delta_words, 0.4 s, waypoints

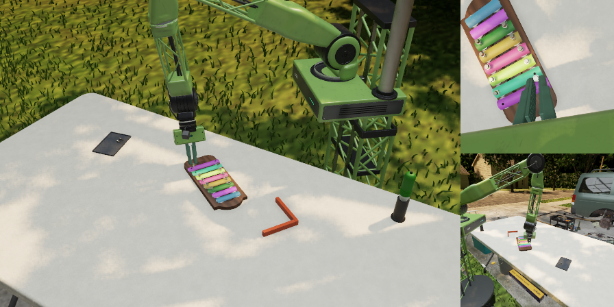R -128 1077 1401, 13 90 -42, -97 2 -25, 8. Base. Camera 1123, 1 59 81, 100 -1 0

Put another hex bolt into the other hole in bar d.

R right 7 down 3 near 6 tipaway 0 close 8 B500500500
